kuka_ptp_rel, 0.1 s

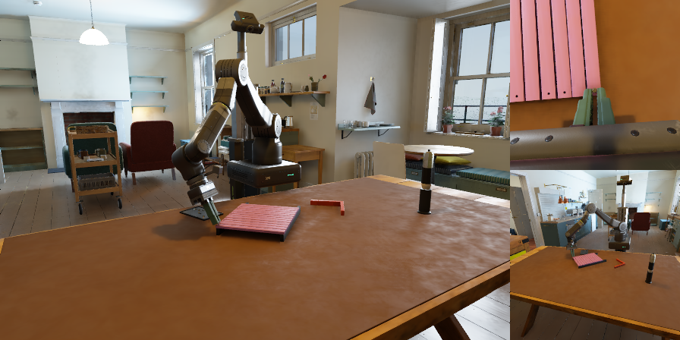R joints 53 67 59 32 58 -114, 470 -471 47, 37 25 -89, 67 -74 7, 6. Torso joints 490. Base. Camera 1463 -921 415, -84 51 -19, 52 85 -1

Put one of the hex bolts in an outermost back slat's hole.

GRIP(21.0)
